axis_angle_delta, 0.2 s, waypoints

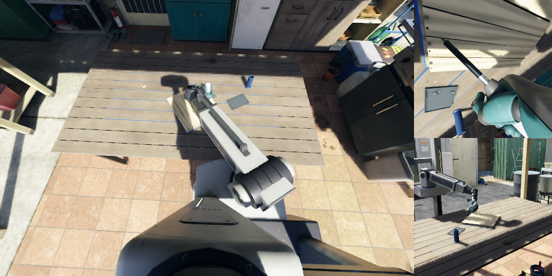R 622 126 140, 30 -93 -19, 60 35 -72, 0, tips 35 65 101, 18 32 74, 5 29 74, -8 26 68, -19 28 68. Base. Camera 10 174 884, 36 1 -93, 3 -100 0

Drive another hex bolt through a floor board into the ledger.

position: -4.0 3.4 0.7; rotation: 0.50 -0.72 -0.48 6.2; thumb: -0.2 0.2 -0.1; index: 0.1 0.0 0.0; middle: 0.0 0.0 0.0; ring: 0.0 0.1 -1.1; little: 0.2 0.1 -2.0
base: 0.0 0.0 0.0
